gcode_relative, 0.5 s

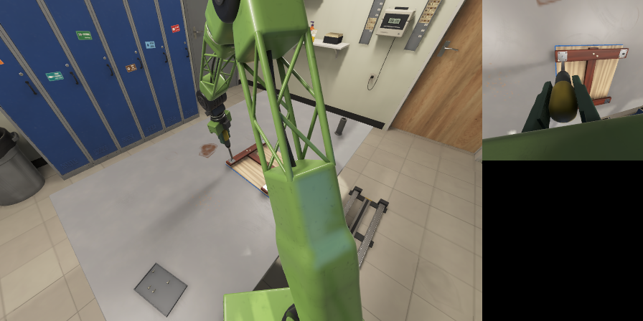R 783 194 200, 16 -18 -97, 78 -58 23, 34. Base. Head -5 42. Camera 23 187 748, 74 -7 -67, -9 -100 0

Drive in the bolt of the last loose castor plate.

G91 G1 X-7.3 Y11.3 Z-7.9 A-0.5 B-0.4 C0.0 S21.9
